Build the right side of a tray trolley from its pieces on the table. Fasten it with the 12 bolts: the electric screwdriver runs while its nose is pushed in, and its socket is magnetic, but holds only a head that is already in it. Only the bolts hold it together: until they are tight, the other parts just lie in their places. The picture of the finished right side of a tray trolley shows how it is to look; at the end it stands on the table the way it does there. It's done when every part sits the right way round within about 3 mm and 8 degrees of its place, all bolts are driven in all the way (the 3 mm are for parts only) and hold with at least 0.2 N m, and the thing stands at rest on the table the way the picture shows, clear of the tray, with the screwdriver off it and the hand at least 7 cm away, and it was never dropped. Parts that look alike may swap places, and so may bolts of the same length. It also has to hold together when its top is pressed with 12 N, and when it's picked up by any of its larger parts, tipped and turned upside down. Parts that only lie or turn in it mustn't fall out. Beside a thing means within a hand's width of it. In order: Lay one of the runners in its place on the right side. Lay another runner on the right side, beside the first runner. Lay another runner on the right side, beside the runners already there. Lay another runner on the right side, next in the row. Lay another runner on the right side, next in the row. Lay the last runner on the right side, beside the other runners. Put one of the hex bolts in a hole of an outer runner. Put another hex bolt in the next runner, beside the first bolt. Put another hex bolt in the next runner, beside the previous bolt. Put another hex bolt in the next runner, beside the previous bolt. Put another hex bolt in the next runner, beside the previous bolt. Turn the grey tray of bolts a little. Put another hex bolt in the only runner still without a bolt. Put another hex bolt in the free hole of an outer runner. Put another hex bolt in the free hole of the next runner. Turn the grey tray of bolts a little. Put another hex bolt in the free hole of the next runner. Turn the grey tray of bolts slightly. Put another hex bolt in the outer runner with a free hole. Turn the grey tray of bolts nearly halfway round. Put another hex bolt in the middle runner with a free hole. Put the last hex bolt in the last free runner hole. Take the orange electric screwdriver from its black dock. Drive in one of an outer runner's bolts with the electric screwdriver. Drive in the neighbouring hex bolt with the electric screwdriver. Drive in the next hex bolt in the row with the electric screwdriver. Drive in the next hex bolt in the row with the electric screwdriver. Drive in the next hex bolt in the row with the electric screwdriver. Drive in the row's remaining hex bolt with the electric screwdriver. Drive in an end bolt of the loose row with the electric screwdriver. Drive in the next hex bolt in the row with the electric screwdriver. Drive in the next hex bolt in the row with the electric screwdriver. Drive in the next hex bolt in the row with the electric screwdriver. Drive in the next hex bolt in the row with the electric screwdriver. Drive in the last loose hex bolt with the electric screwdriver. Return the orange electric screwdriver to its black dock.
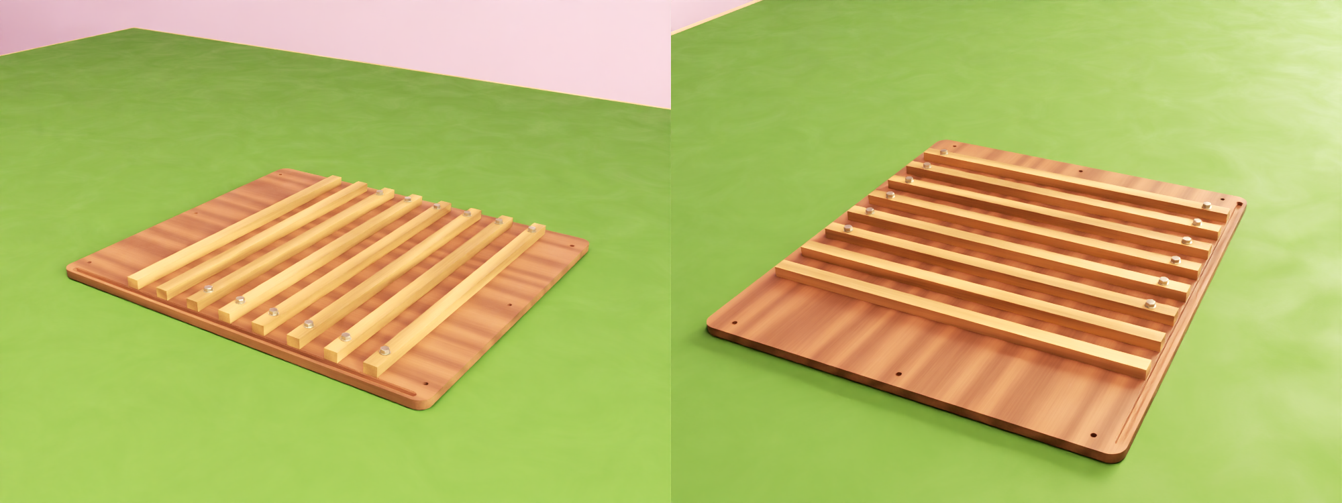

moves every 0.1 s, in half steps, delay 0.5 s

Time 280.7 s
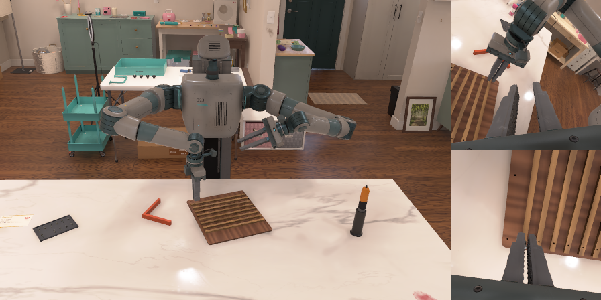C526 R471744612501600501536501407006e388657621 L516687631409542497467435569025e640686684

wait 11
R497500503
R493500506
R493502506
hold
R498502502
hold
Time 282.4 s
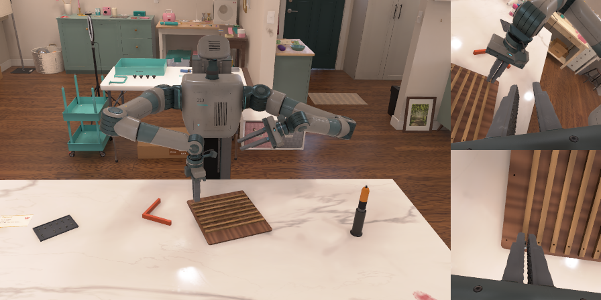C526 R471745612502600501536500407006e388658621 L516687631409542497467435569025e640686684

R500500502
hold
hold
hold
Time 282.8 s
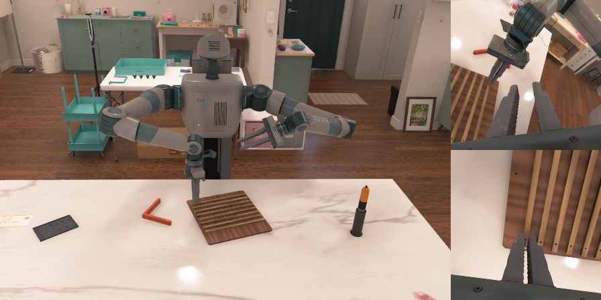C526 R471745612502600501536500407006e388658621 L516687631409542497467435569025e640686684

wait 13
R498502500
R498504500
R498506500
R498504502
R498504502
R498504502
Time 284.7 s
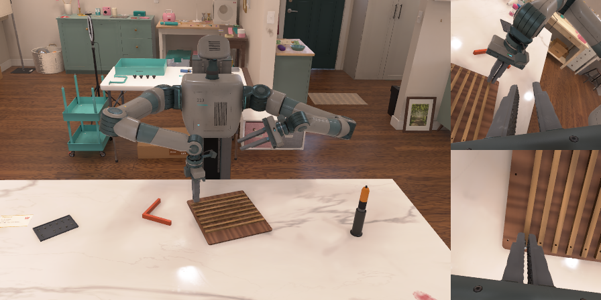C526 R471746612502600501536500407006e388658621 L516687631409542497467435569025e640686684

hold
R498504500498500502500
R498506502494500512500
R498506502489500523500e563478481
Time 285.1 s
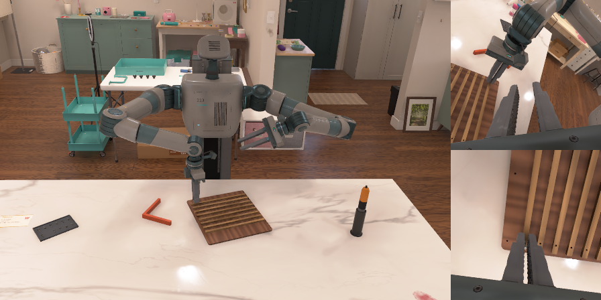C526 R471747612502600501536500407006e388659621 L516687631409542497467435569025e640686684

R500506502482500531500
R500504502482500531500
R500502502488500519500
R498500500495500507500
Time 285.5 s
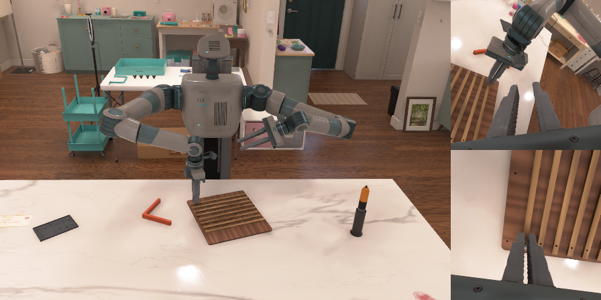C526 R471747612500600501536500407006e388659621 L516687631409542497467435569025e640686684

R498498500
hold
hold
hold
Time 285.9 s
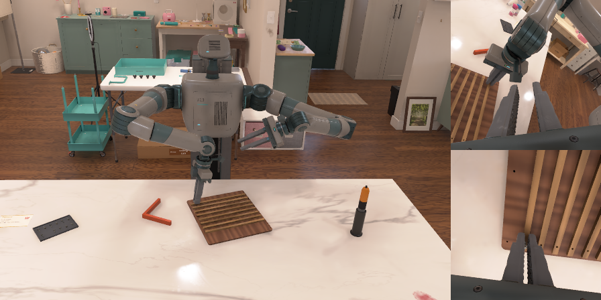C526 R471749612483598491536498407006e401655618 L516687631409542497468435569025e640685684

hold
hold
hold
hold
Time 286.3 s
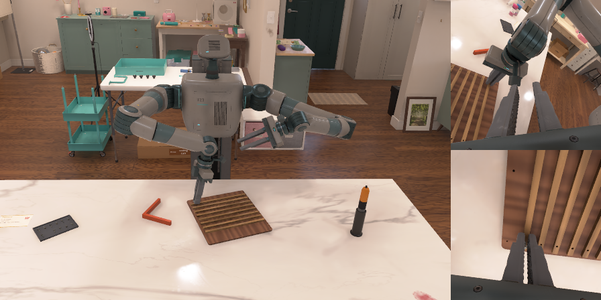C526 R471749612482598490536498407006e404654617 L516687631409542497467435569025e640685684

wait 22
R498498502500500500514
R498498502500500500507
hold
R498496500
R498492500
R496482501
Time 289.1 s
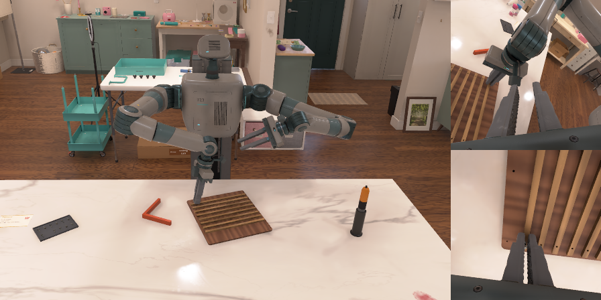C526 R471749612481598490536498407006e404654617 L516687631409542497467435569025e640685684

R492470500500502498500
R475464498495506495500
R455462494491510490503
R430468489488514484500
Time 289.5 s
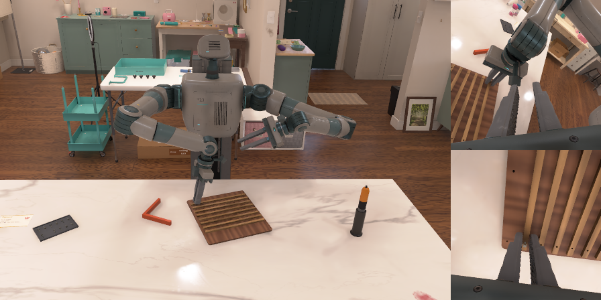C526 R471748612481598491536498407013e404654617 L516687631409542497467435569025e640685684

R409474486485518481495
R392484484483522477500e347502568
R381490482482524473500
R377492481483524471500
